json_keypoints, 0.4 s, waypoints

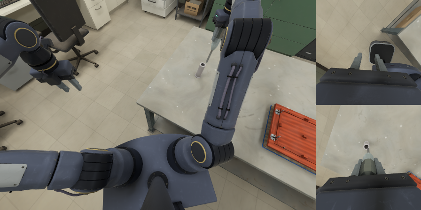R 568 -404 297, 1 0 -100, -2 -100 0, 34. L 374 292 281, 0 0 -100, 0 -100 0, 39. Base. Camera 37 -7 688, 45 -7 -89, -16 -99 0
{"right": {"points": [566.1, -404.1, 417.0, 568.3, -377.4, 297.0, 567.5, -431.5, 297.1]}, "left": {"points": [374.1, 292.3, 401.1, 373.6, 262.6, 281.1, 373.6, 321.8, 281.1]}, "base": [0.0, 0.0, 0.000]}

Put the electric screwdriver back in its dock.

{"right": {"points": [564.6, -407.8, 417.8, 566.6, -396.9, 297.8, 566.2, -418.0, 297.7]}, "left": {"points": [372.8, 289.3, 402.2, 372.3, 260.0, 282.2, 372.3, 319.3, 282.3]}, "base": [4.2, 7.5, 0.010]}
